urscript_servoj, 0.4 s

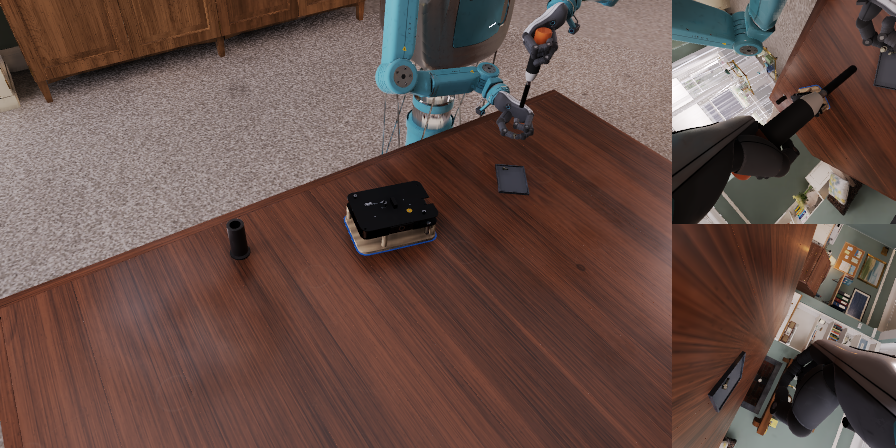R joints 31 28 -77 106 -51 -86 19, 472 -169 843, 62 -73 -29, 78 62 10, 0, tips 18 38 106, 20 51 108, 6 45 64. L joints 79 6 -73 96 52 -39 -70, 509 -194 1098, 82 -50 -27, 56 79 23, 0, tips 36 -65 101, 19 -34 73, 5 -34 72. Torso joints 308. Base. Camera 1139 -1228 1698, -57 40 -72, 57 82 0
servoj([0.5377, 0.4845, -1.3375, 1.8561, -0.8831, -1.4951, 0.3285]) # right
rq_move(255) # right
set_thumb([0.018, 0.038, 0.106]) # right
set_index([0.020, 0.051, 0.108]) # right
set_middle([0.006, 0.045, 0.064]) # right
servoj([1.3836, 0.1134, -1.2737, 1.6713, 0.9129, -0.6873, -1.2226]) # left
rq_move(255) # left
set_thumb([0.036, -0.065, 0.101]) # left
set_index([0.019, -0.034, 0.073]) # left
set_middle([0.005, -0.034, 0.072]) # left
set_torso([0.308])
set_base([0.000, 0.000, 0.0000])

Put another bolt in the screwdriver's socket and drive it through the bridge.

servoj([0.5619, 0.5382, -1.4131, 1.8996, -0.8975, -1.4601, 0.2460]) # right
set_thumb([0.018, 0.041, 0.104]) # right
set_index([0.020, 0.049, 0.106]) # right
servoj([1.3866, 0.1133, -1.2732, 1.6707, 0.9204, -0.6915, -1.2223]) # left
set_thumb([0.033, -0.070, 0.098]) # left
set_index([0.022, -0.047, 0.055]) # left
set_middle([0.006, -0.043, 0.052]) # left
